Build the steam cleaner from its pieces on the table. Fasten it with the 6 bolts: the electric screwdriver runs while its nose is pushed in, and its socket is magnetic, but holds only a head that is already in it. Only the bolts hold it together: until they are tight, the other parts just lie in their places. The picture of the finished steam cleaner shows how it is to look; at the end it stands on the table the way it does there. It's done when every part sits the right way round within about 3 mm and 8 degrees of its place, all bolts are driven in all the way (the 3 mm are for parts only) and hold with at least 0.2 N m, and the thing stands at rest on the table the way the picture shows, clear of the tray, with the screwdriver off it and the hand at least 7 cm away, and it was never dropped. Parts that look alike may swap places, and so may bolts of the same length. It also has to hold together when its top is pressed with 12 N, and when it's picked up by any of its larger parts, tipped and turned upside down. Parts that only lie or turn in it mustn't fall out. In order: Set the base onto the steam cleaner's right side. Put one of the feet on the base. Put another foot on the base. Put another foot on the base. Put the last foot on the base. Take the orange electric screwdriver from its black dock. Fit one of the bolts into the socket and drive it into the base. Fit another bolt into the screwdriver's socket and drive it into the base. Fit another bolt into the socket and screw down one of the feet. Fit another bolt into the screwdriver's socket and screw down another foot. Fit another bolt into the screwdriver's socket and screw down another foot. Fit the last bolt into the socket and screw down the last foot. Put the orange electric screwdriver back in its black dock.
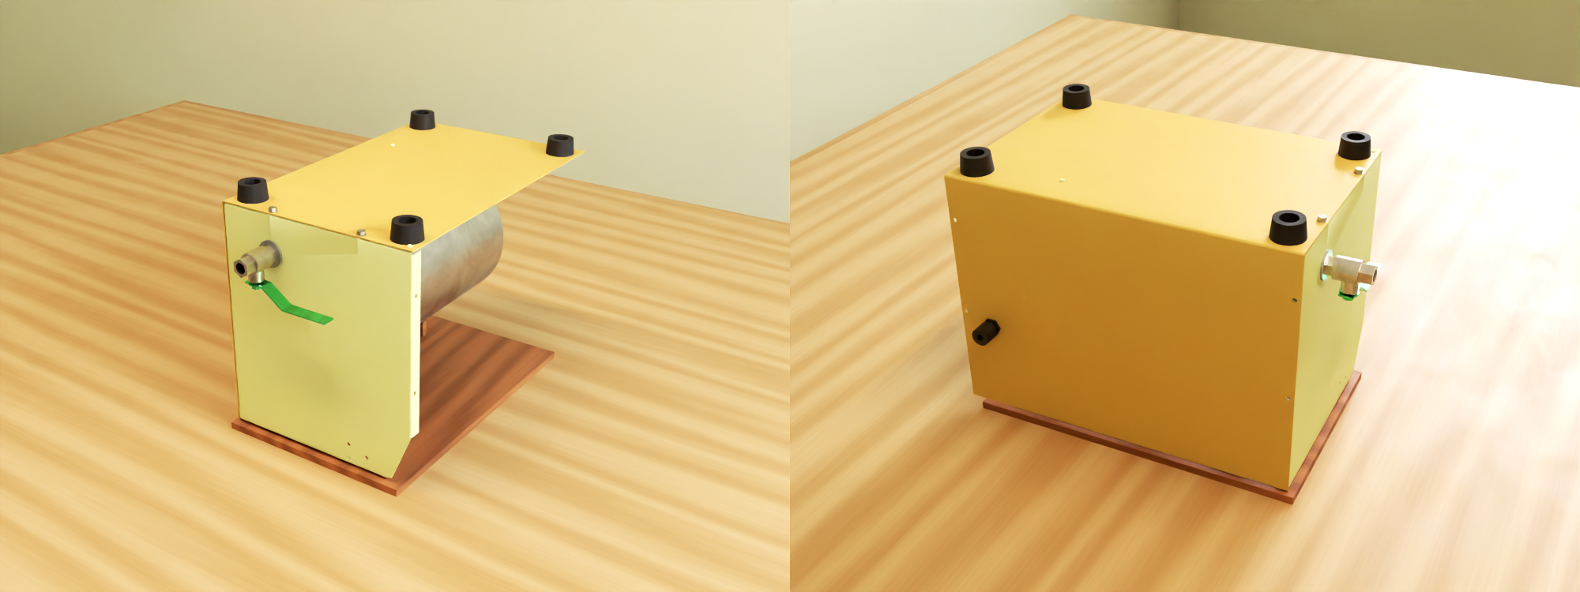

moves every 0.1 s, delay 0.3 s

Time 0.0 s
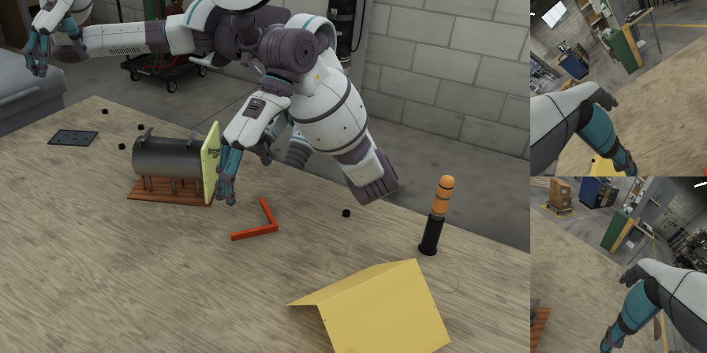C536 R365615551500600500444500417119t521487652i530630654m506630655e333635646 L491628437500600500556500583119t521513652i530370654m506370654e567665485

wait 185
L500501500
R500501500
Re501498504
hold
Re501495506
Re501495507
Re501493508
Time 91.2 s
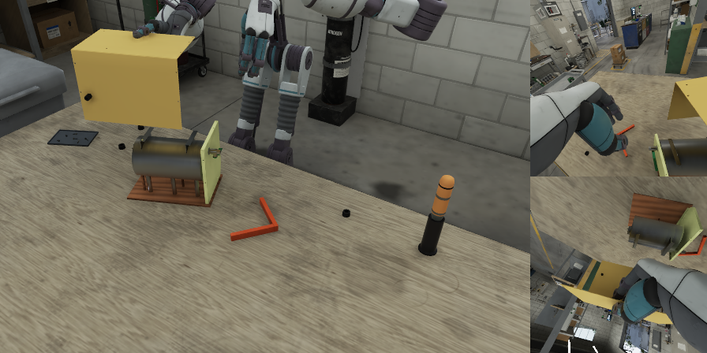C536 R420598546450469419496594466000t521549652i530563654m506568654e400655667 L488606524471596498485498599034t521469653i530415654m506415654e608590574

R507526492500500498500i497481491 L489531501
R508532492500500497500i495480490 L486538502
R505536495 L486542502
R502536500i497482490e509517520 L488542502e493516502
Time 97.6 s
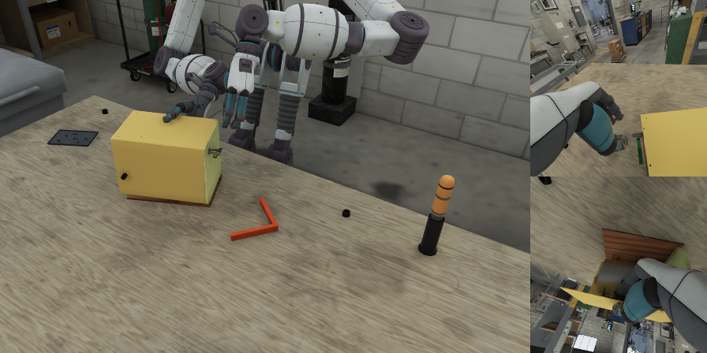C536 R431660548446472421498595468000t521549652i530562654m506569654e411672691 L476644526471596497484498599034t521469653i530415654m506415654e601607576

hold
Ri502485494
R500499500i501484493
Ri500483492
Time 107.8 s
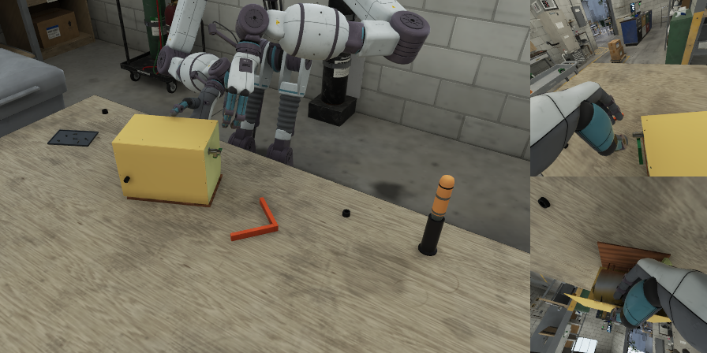C536 R435663560445475421503595468020t521538653i530577654m505580655e411675700 L476643526471596497484498599034t521469653i530415654m506415654e601607576

R504500511
hold
hold
hold
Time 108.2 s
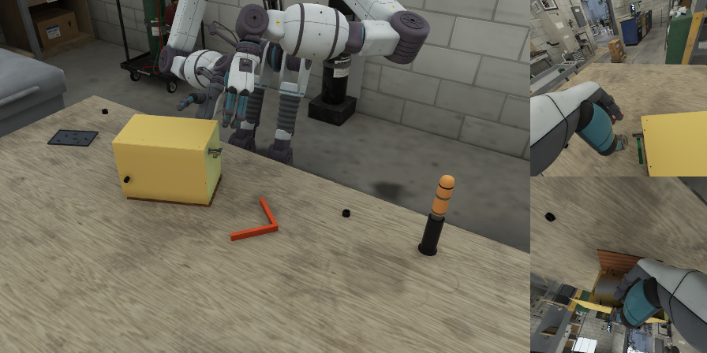C536 R438663568445475421503595468019t521538653i530577654m506578655e412677706 L476643526471596497484498599034t521469653i530415654m506415654e601607576

R500500500
hold
hold
hold
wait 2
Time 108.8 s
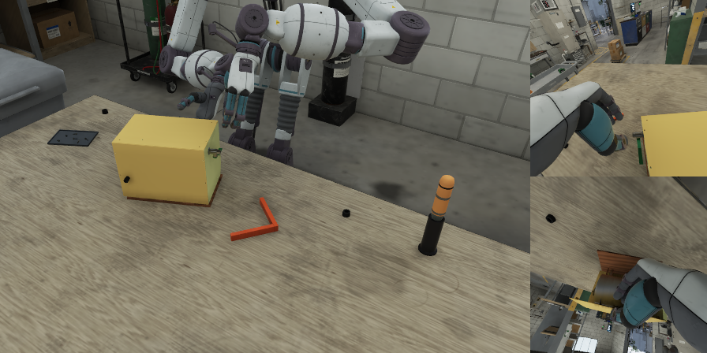C536 R439663569445474421503595468019t521538653i530577654m506578655e412677707 L476643526471596497484498599034t521469653i530415654m506415654e601607576

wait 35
Ri500501500
Rt500492502i499511503m500494496
Rt500475503i497528503m501480478
Rt500461501i494538500m502476457
Rt500460497i493535496m501485451
Rt500472496i495524496m501497469
Rm501500486
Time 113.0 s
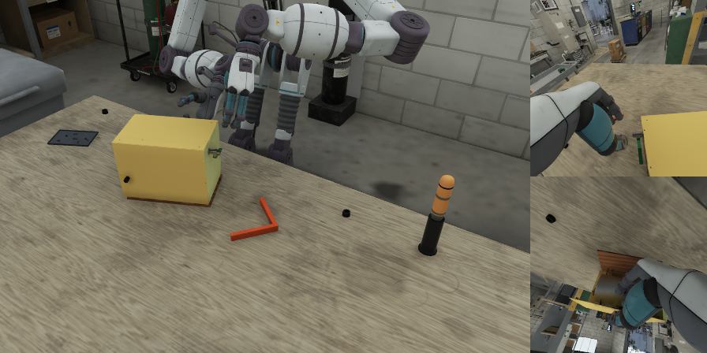C536 R439663569445474421503595468038t521521656i528598658m507562638e412677707 L476643526471596497484498599034t521469653i530415654m506415654e601607576

Rm500501494
Rm500501495
hold
hold
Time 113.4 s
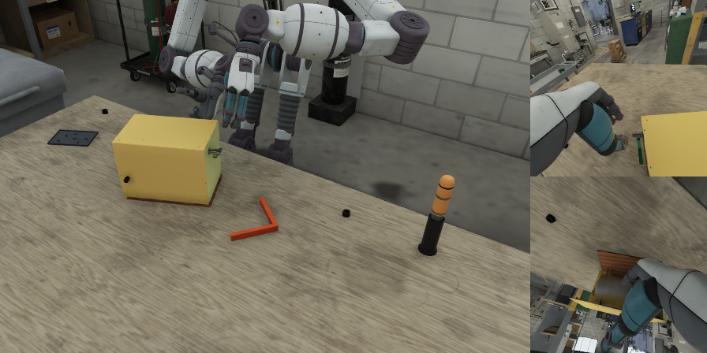C536 R439663569445474421503595468084t521487652i522629653m508553597e412677707 L476643526471596497484498599034t521469653i530415654m506415654e601607576

Lt500504501i499494502m500503498
Lt500517503i497481503m501518486
Lt500528502i494471501m502526467
Lt500537498i493465497m502522453
Lt501528496m502511463
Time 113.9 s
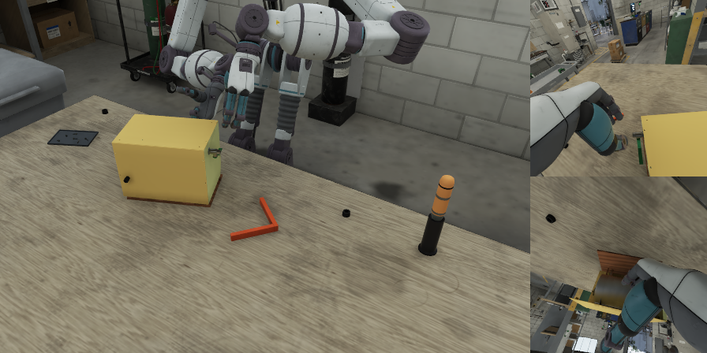C536 R438663569445474421503595468085t521486652i522629653m508554593e412677707 L476643526471596497484498599035t521470653i530413655m506416654e601607576

Li497487497m501503477
Li499496499m500502489
Lm500501494
hold
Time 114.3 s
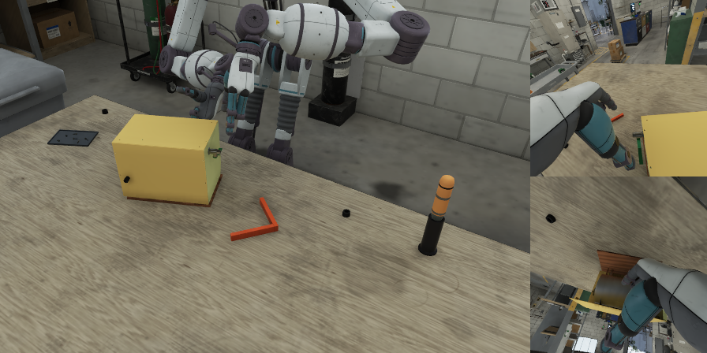C536 R439663569445474421503595468085t521486652i522629653m508554593e412677707 L476643526471596497484498599078t521508653i523374654m508444605e601607576

hold
hold
hold
hold
hold
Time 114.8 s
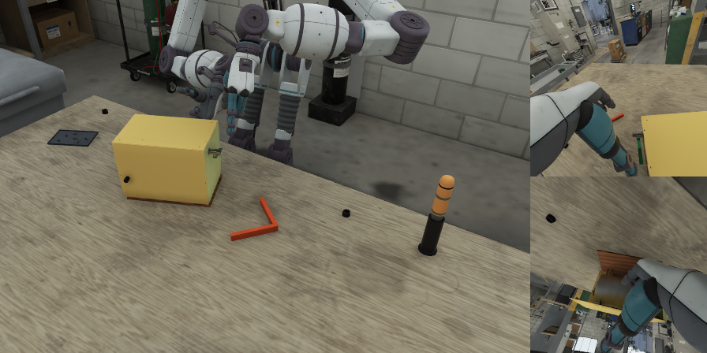C536 R439663569445474421503595468085t521486652i522629653m508554593e412677707 L476643526471596497484498599085t522513652i522371653m508446593e601607576

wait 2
Rt500503501i500499500
R499494500t500509501i500496501 L507503499t500497501i500504501
R497484500t500512501i499494501 L517509497500499499500t500494501i500507502
R488481504501503492500t500512500i499494500 L529516494501497497500t500491501i500509501e519493509
R475486509503508480500t500510500i500494499 L537522491501495496500t499490500i499510500
R465491512503511473500t500510500i500496498 L543525490501495496500t499490500i500510500
R461494513503513471500t500510500i500497498 L546527492501495496500t499490500i500509500
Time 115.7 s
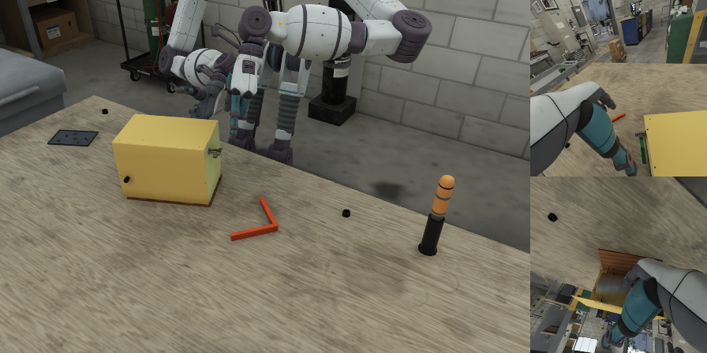C536 R438660569445474421503595468071t521495653i522620656m508554593e411677706 L480645525472596497483498599080t522510653i522375654m508446593e603607577

R460494514503515472500t500510496i500496499 L546526491501495496500t500489500i500510500e526488515
R460494514502517472500t501510489i500493500 L545526491501495496500t500490499i500510496
R459495512502518472500t502510483i500491495 L544526490501495496500t501490493i501510490
R458497511502518473500t502507486i501490489e507500489 L543526489502495495500t502489485i502509485
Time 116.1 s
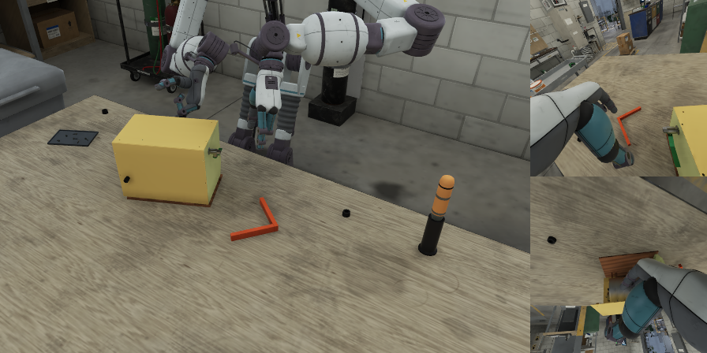C536 R424657574429500429532590469054t521508653i521612655m508554593e413677708 L498656521478597497476498597060t521497653i521388655m508446593e615604583

R459497511501518474500t501506491i502491485e492495488 L543525488502495495500t502491483i502508486
R460496510501519474500t501508496i503491486e488493487 L543525490501495496500t501494487i502508491
R463501509501520474500i502491492e486492489 L543525491501495496500t501494494i501504496
R469510508501520475500t500502499i500499501e491495494 L544523491501495495500i500503499
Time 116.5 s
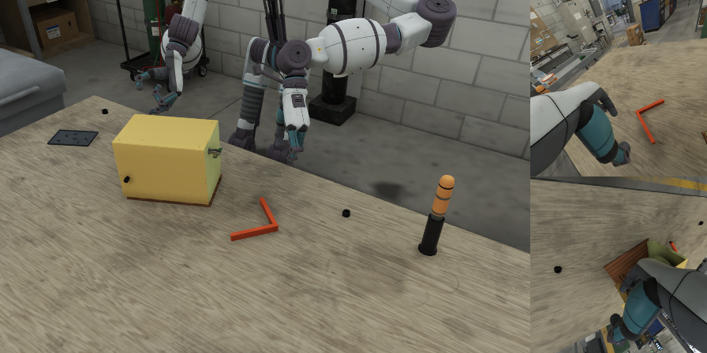C536 R404656581421538451559569458033t524523636i522598646m508554593e415678704 L520668516485599498468497595034t523480642i523405641m508446593e625598590

R473521506501521475500t500507498i500495501m500500497e493498501 L544525492501495495500i500503500
R477528505500521475500t501514496i502488495m500499496 L544526491500495496500t500499500
R478530504500521476500t502518495i503483492m500500496e502502506 L543525490500495496500t500498500
R480533504500520476500t500494502i500502499m500500503e499502508 L543525490501494495500i500502500m500500499
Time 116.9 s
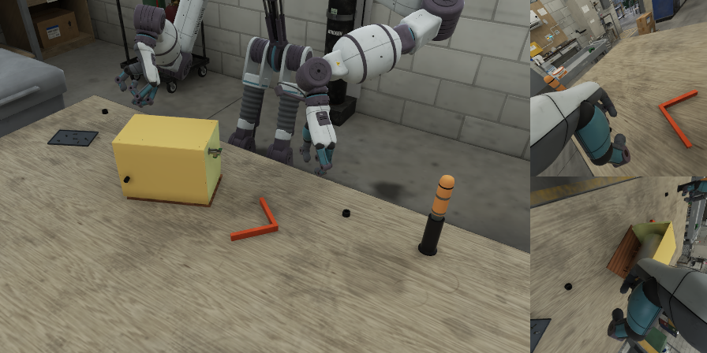C536 R391659586429564471566547442022t524529633i525590637m508554593e412676701 L536678512491600499462498592025t524473633i525411635m508446593e630596593

R478530504499520476500m500500503e495500510 L536520491501495496500t500495499i501505499m500500497
R478532505499521476500e499501510 L526515493501497497500t500492498i501508498m500501496
R478532506499521476500m500501501 L516508496t499500500i500498500m500500501
R479533507499520476500e504504508 Lt500503501
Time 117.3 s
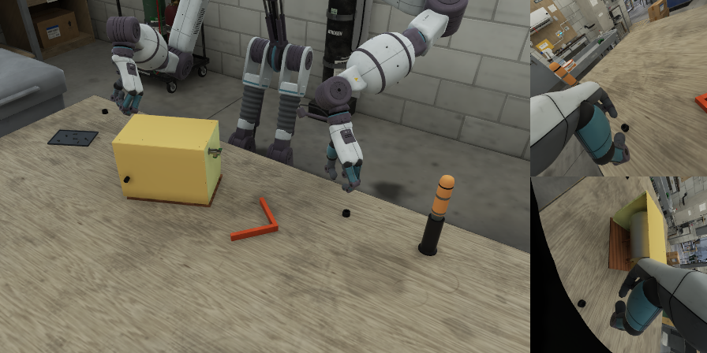C536 R382672589452587490558524422003t525542630i527578632m508554590e412676703 L556689508497600499454499589021t524471633i525414635m508446593e633594596

R482528506499517480500e497501511
R485521504499513485500
R491512502499508491500
R497507501
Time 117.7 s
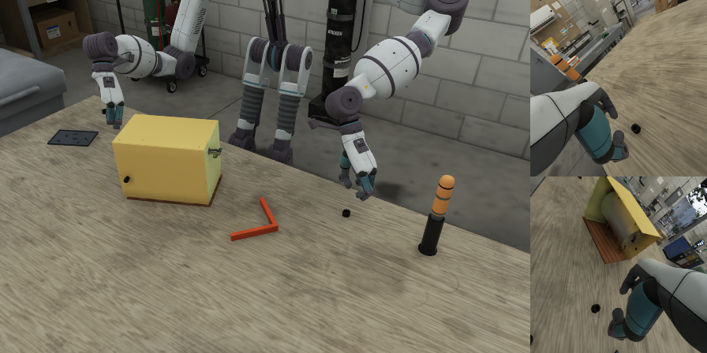C536 R375687592486599500536505407020t524530633i525586635m508554593e413677706 L564693506500600500452499588018t524469633i526415635m508446592e634594597

hold
R501499500500500501500
hold
hold
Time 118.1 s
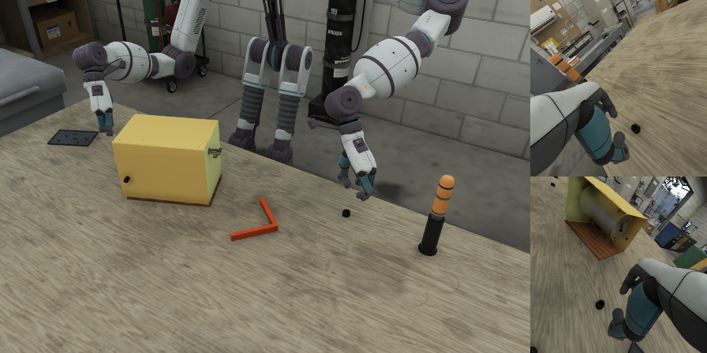C536 R371693593501600500524499403020t524530633i525586635m508555593e413677708 L563693506500600500452500588020t524470633i525413635m508446593e634594597

hold
R500500500
hold
hold
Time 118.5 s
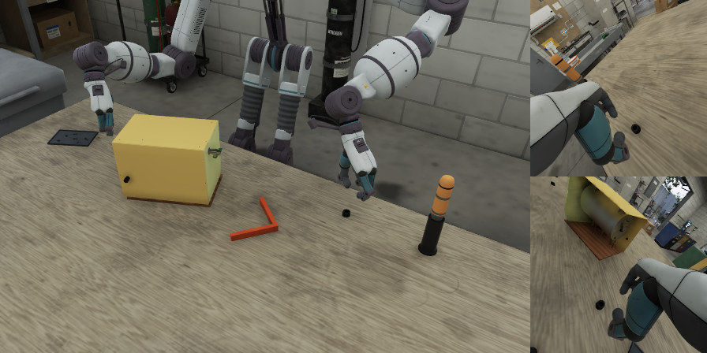C536 R371693593500600500524500403020t524530633i525586635m508555593e413677708 L563693506500600500452500588020t524470633i525413635m508446593e634594597

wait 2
R501503500
R503509500
R506516501
R509522502
R511524502e500503516
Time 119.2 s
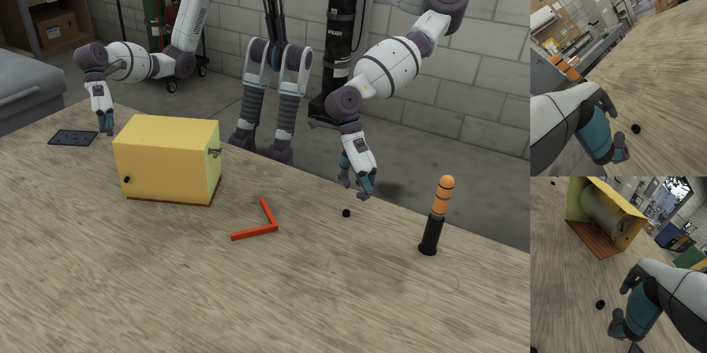C536 R371694593500600500524500403020t524530633i525586635m508555593e414677708 L563693506500600500452500588020t524470633i525413635m508446593e634594597

R509524502e493501519
R505519502
R503515501
R502512500
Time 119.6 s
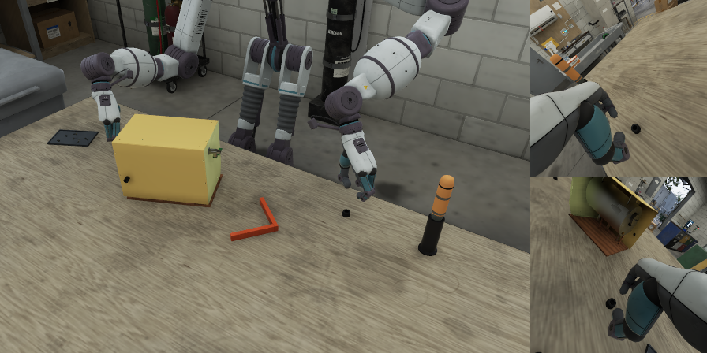C536 R375703594500600500524500403020t524530633i525586635m508555593e416679712 L563693506500600500452500588020t524470633i525413635m508446593e634594597

R500508499
R500504499
L500500500
hold
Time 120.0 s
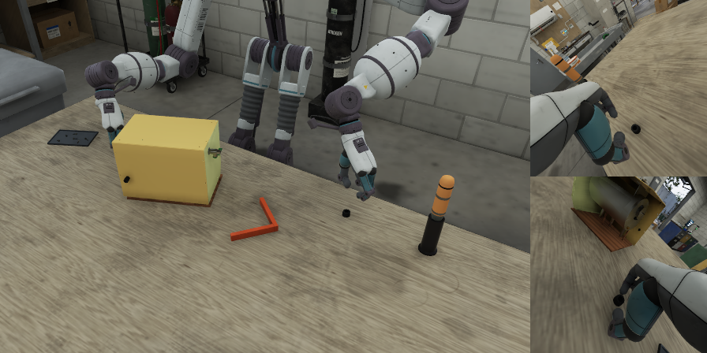C536 R376710594501600500524500403020t524530633i525586635m508555593e416679716 L563693506500600500452500588020t524470633i525413635m508446593e634594597

Rt500503500i500498500
Rt500506500i501494500
Rt500509500i501491501
Rt500510500i501490501
Ri501496500
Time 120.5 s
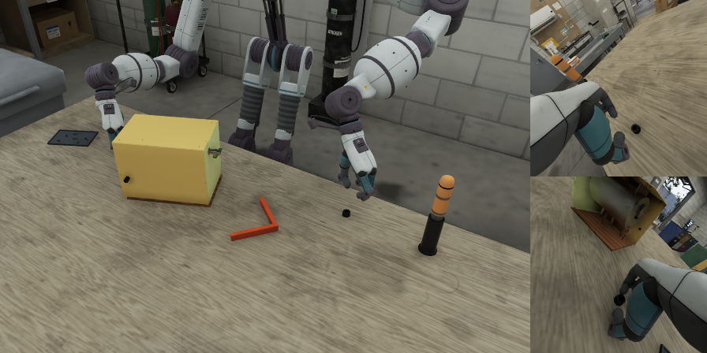C536 R376710594500600500524500403019t524530633i525586635m508555593e416679716 L563693506500600500452500588020t524470633i525413635m508446593e634594597

Rt500498500i500499500
Rt500494499i500498498m500500499
R500501500t500497498i500495497m500499496
Rt501501498
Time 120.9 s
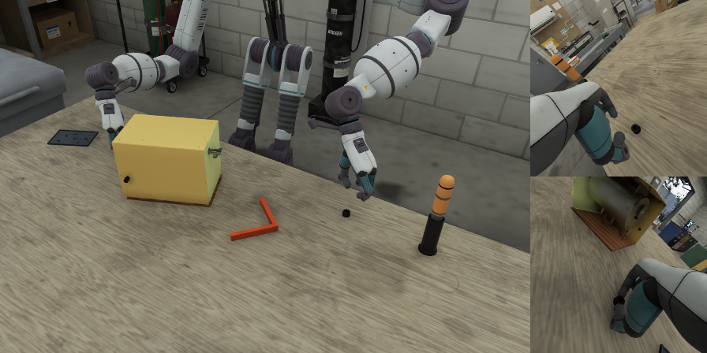C536 R376710594500600500524499403006t524540634i526577636m508555593e416679716 L563693506500600500452500588020t524470633i525413635m508446593e634594597

Ri501497499m500500496
Rt500504499i500496499m500500496
Ri501495499m500500496
Ri501494499m500500496
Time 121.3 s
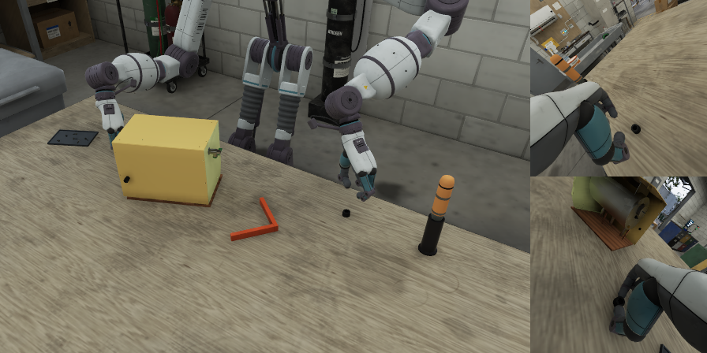C536 R376710594500600500524500403008t524536632i527574634m508554589e416680716 L563693506500600500452500588020t524470633i525413635m508446593e634594597

Rt500504499m500500496
Ri501494498m501500496
Rm501500496
Rm500501497
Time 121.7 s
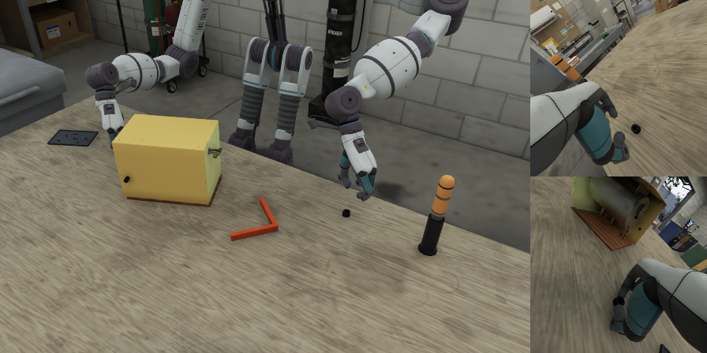C536 R376710594500600500524500403006t524537632i527574635m508554584e416680716 L563693506500600500452500588020t524470633i525413635m508446593e634594597

hold
Rm500501499
hold
R500499500
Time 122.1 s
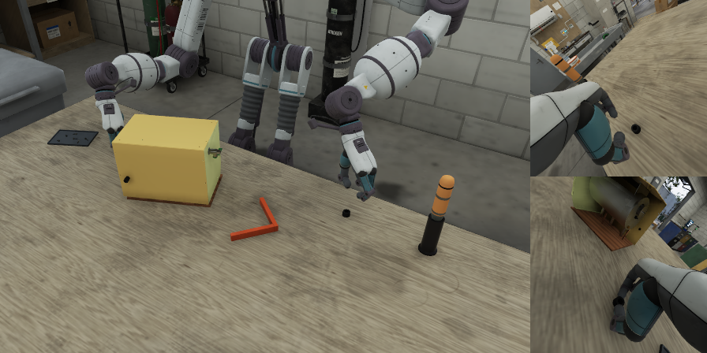C536 R376710594500600500524500403007t524537633i527574635m509555579e416679716 L563693506500600500452500588020t524470633i525413635m508446593e634594597

R500494500
R500486499
R502475496
R504466492500499500500
R505459486501498500500
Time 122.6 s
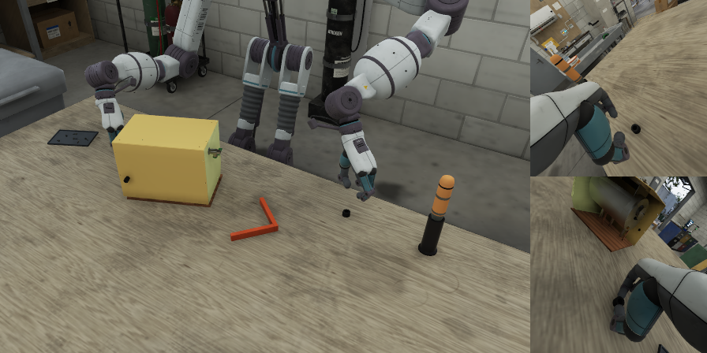C536 R376708594500600500524500403007t524537633i527573635m509556578e415679716 L563693506500600500452500588020t524470633i525413635m508446593e634594597

R505456482501497500500e488491472
R504454481
R505454482500498499500
R505453482500497499500
